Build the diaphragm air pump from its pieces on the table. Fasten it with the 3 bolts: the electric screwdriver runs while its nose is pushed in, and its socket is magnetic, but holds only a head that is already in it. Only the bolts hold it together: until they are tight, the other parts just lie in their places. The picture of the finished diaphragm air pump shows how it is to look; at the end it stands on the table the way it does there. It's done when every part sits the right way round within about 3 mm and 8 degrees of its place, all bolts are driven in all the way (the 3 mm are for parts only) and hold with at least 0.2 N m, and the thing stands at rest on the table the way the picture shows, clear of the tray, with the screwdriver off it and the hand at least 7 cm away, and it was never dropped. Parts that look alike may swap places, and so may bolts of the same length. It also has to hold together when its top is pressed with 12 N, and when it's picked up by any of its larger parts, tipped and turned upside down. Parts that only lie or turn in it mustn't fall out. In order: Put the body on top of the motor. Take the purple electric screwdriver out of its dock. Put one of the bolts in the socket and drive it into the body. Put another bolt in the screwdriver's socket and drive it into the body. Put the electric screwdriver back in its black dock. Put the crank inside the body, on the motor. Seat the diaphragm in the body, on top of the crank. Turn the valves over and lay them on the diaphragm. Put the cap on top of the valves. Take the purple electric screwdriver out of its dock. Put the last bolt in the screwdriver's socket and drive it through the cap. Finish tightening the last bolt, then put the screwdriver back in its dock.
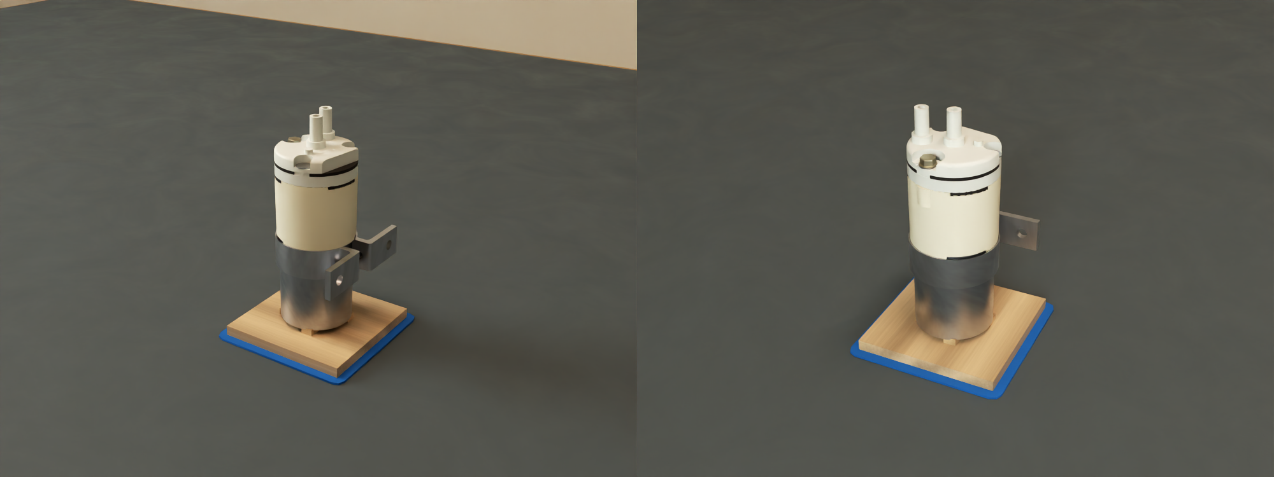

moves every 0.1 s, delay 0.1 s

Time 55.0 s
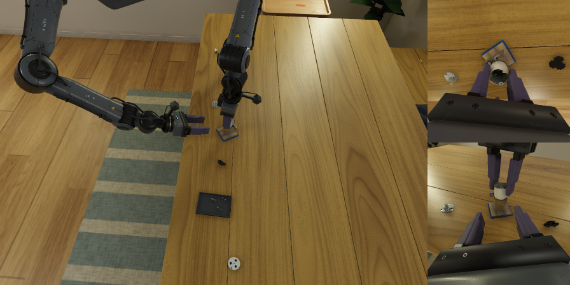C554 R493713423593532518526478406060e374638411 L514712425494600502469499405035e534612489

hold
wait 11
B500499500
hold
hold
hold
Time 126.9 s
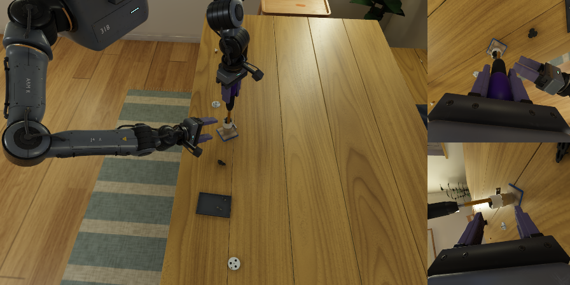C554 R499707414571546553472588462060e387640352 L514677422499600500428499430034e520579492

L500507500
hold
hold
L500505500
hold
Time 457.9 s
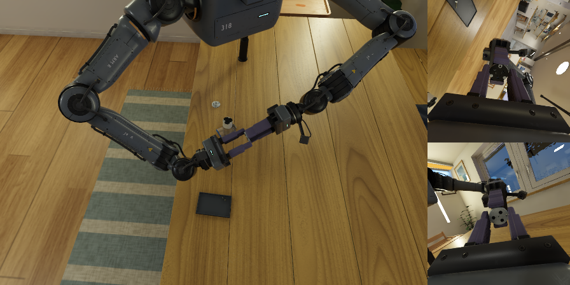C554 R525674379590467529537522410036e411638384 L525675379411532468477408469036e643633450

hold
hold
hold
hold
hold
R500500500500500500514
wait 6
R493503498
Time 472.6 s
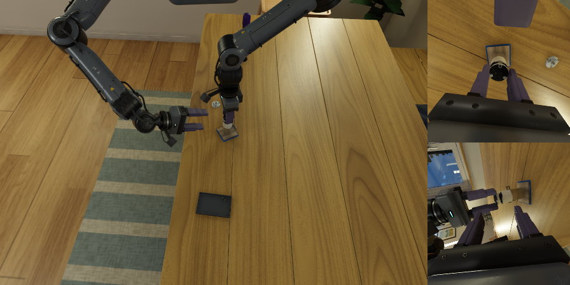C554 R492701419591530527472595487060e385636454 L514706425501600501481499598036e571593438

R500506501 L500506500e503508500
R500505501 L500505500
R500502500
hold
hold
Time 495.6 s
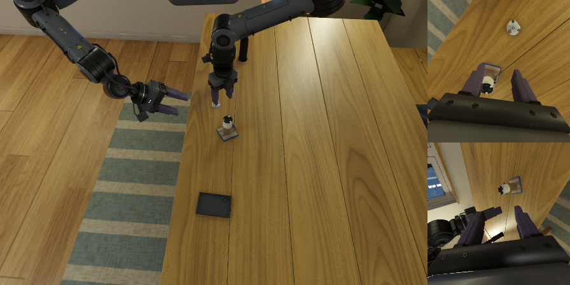C554 R471677417580558515444581485060e368617462 L508702446500600500586500551052e573596438

R462467499496507519500 L489521541500504500500
R461466499495507519500 L491521534500504500500
R461466498495507519500 L494524523
R463466498495507519500 L498528511
R470471498496506516500 L500527503
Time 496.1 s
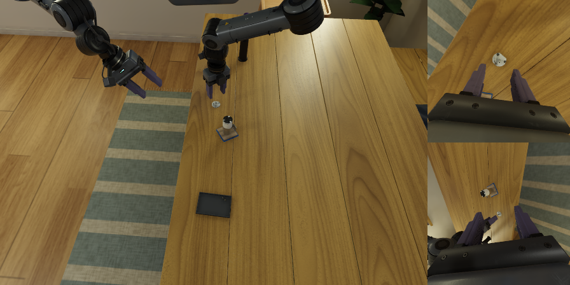C554 R450658416555584498417554489060e360601471 L503715464500600500589500546050e562608436

R477477499497505512500 L499521501
R486486500498503508500 L499512500
R495494499
hold
L500500501
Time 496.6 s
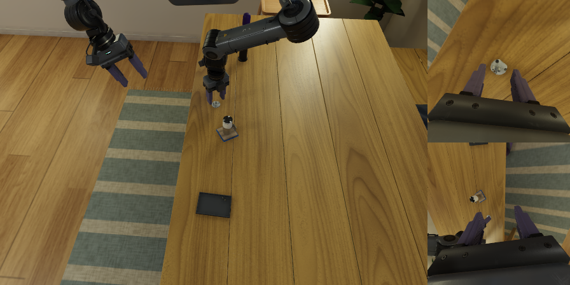C554 R441650416541591490409540492060e359595473 L503722464500600500589500546050e561615437

hold
L500500500
hold
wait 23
L500504500
L500508500501501500500
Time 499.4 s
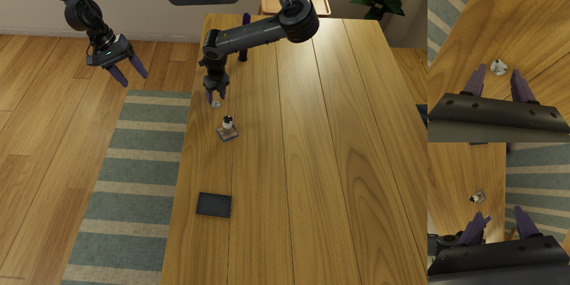C554 R441650416541591491409540492060e359595472 L503723464500600500589500546050e561615437

L500509500
L500509500
L500510500
L500510500500500501500
L500506500
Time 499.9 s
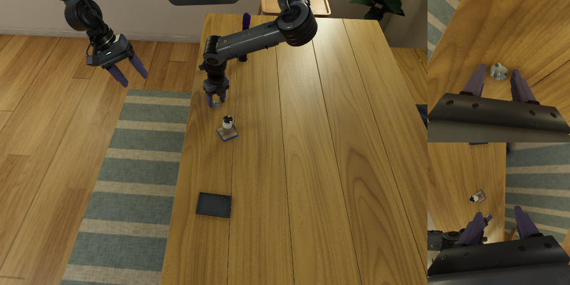C554 R441650416541591491409540492060e359595472 L503728464500600501589499546050e560618437

hold
hold
hold
L500500500500500500497
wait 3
L500500500500500500497
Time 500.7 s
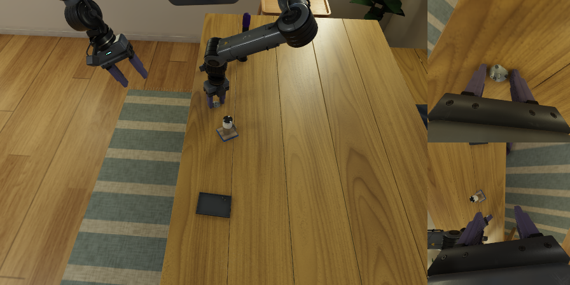C554 R441650416541591491409540492060e359595472 L503729464499600501589500546047e561620438

hold
L500500500500500500497
hold
L500500500500500500497
hold
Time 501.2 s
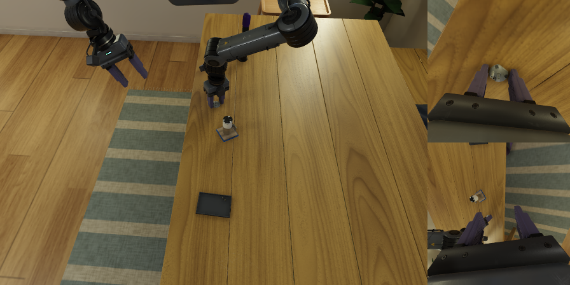C554 R441650416541591491409540492060e359595472 L503729464499600501589500545038e561620438

L500500500500500500497
hold
L500500500500500500497
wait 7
L500493499
L500479499
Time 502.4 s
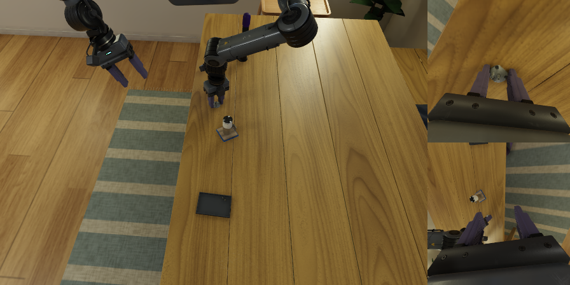C554 R441650416541591491409540492060e359595472 L503729464499600501589500545036e561620438

L500469499
L500468500
L499468501
L499467502
L500474501
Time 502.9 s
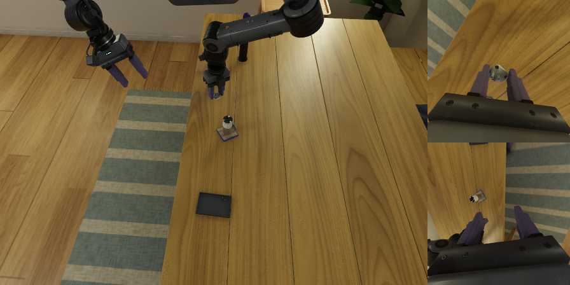C554 R441650416541591491409540492060e359595473 L503714464499600501589500546036e563609436

L500488500
hold
hold
hold
hold
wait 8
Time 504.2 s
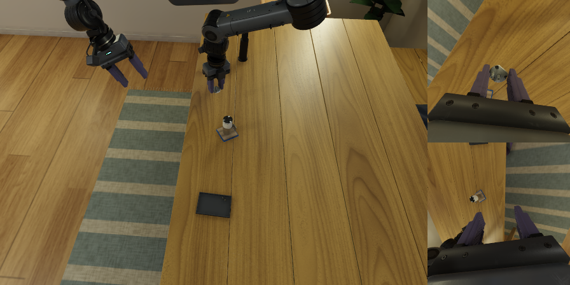C554 R441650416541591491409540492060e359595472 L503707464499600501589500545036e563604436

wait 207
R504503500501499499500
R512510501503497496500
R522519501504493493500e506506490
R532527501505490490500
R537532501506489488500
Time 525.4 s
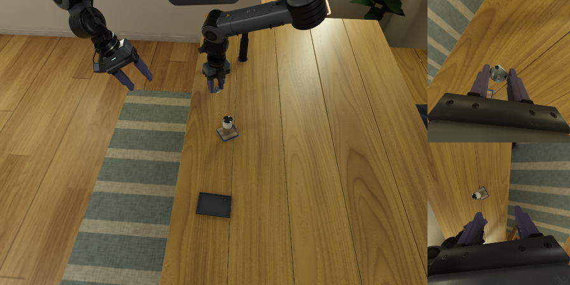C554 R446654416546589497412546489060e361596470 L503707464499600501589500545036e563604436

R538532502506489487500
R537531501506489486500
R535532499506490486500
R535532500505490486500
R535529502505490486500
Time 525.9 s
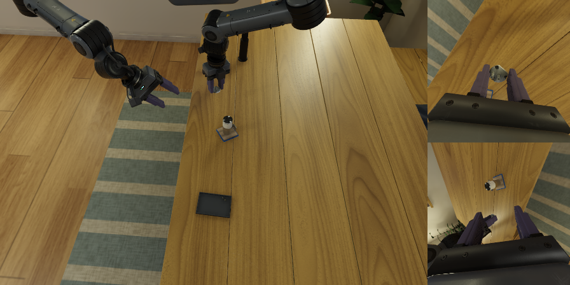C554 R467672416565574518429567479060e370608458 L503707464499600501589500545036e563604436

R535529502505490485500e526523480
R534531502505491485500
R535532502505491485500
R537532501505492485500
R533529500504493487500
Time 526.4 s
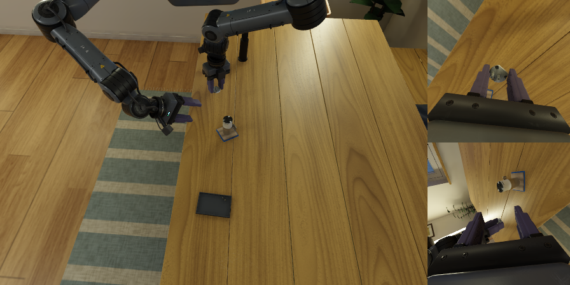C554 R486689417577551538455586475060e386622447 L503707464499600501589500546036e563605436

R524522500503495490500
R513514500501497494500
R505506500500499497500
hold
hold
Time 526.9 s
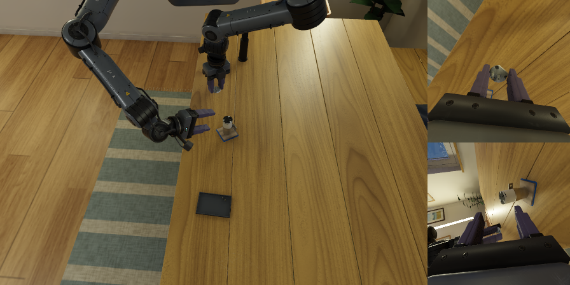C554 R497699417580536547472593476060e401632442 L503707464499600501589500545036e563605436

hold
hold
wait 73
L500500499500495500500
L501499497500488500500
L502498494500480499500
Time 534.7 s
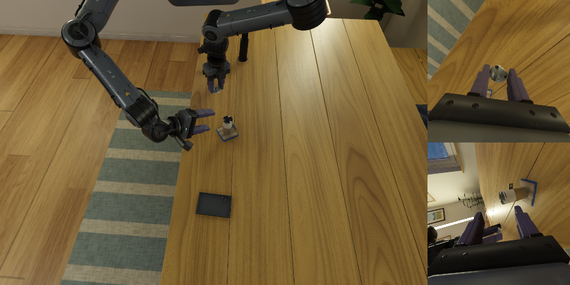C554 R497699417581536547472593476060e401632442 L503707464499600501586500550036e563605436

L503497493501473499500
L503496492501470500500
L503496492500469500500
L502496492500469499500
L502495492500469499500
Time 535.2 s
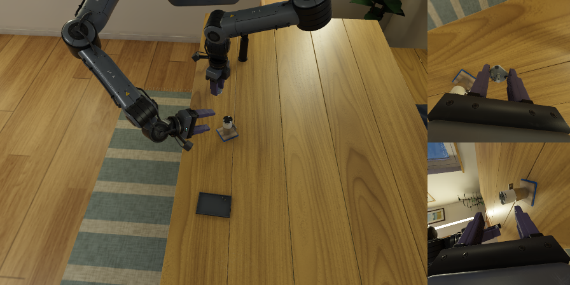C554 R497699417581536547472593476060e401632442 L504705460500600502548499587036e568606437

L502495491500469500500e506498501
L503497491500469500500
L502497491500469499500e501490500
Re501498500 L502496491500468499500e499486500
L503496490500468500500
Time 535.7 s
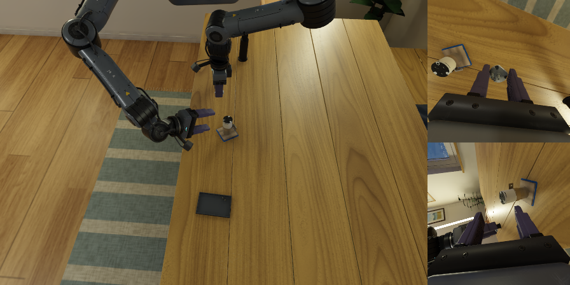C554 R497699417581536547472593476060e401631442 L506702454500600501484499599036e570602437

L504496493501469500500
R500498500 L503494491500469499500
L502497491500469499500e502496500
Re501500500 L502497493500469500500e500487500
L503497492499469500500
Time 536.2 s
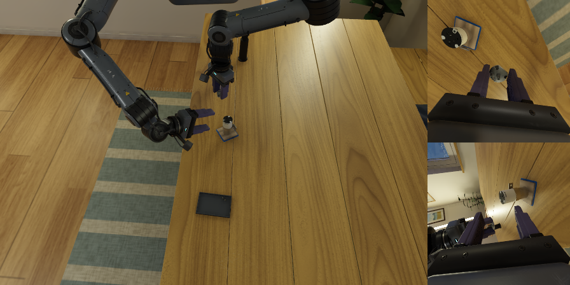C554 R497699417581536547472593476060e401631442 L507700450500600502435498576036e573602438

L503497493500469499500
L502495491500469499500
L502496490500468500500
L503497491500468500500e503496501
Re500500499 L503497491500469499500e498486500
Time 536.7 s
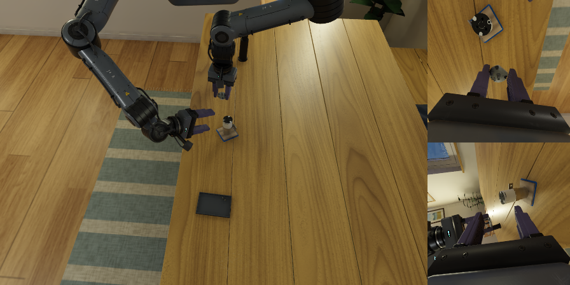C554 R497699417581536547472593476060e401632442 L508699446499600501403499525036e575601438

L502497491499469499500
L502497493500469500500
L501495492500469500500e504500501
L502497492500469499500e500496500
L502497493499469499500e498489500
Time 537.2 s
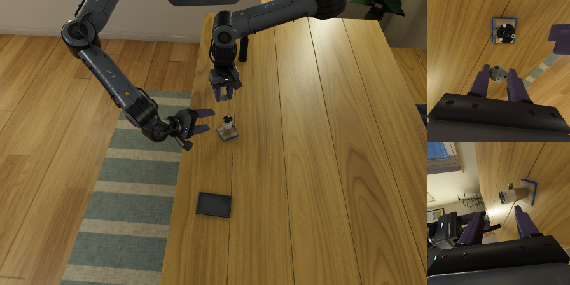C554 R497699417581536547472593476060e400632442 L510697441500600501406500466036e576598439

L502496491499468500500
L503497491500468500500e503499501
L503497492500469500500
L503496492499469499500e502497501
L503495492499469499500e499490501
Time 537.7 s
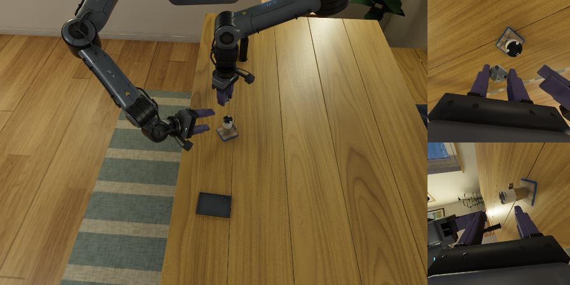C554 R497699417581536547472593476060e401631442 L511695436500600500442500418036e577596439

L502495492499469500500
L502495491500469500500e502497501
L503497493500469500500e499491501
L503496492499469499500e498489501
L502497491499469499500
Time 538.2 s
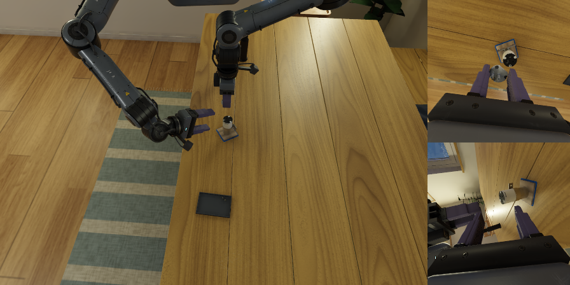C554 R497699417581536547472593476060e400632442 L513692432502600499499499400036e577592440

L502497492499468500500
L502496492499468500500e502498501
L503496492500469500500e498489501
L503496492499469500500
L502501492499474500500
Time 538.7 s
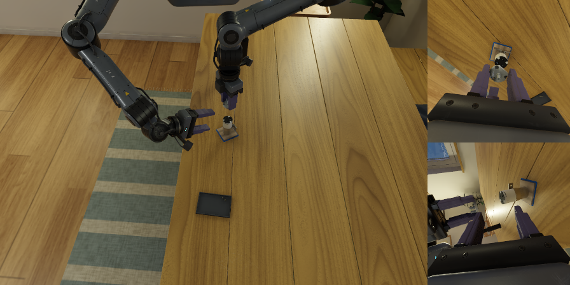C554 R497699417581536547472593476060e400632442 L514690427503600499556498417036e577590440

L502510495500480500500e499508498
L501518497500488500500
L501525499
L501526501
R500500500 L499519501499500500500
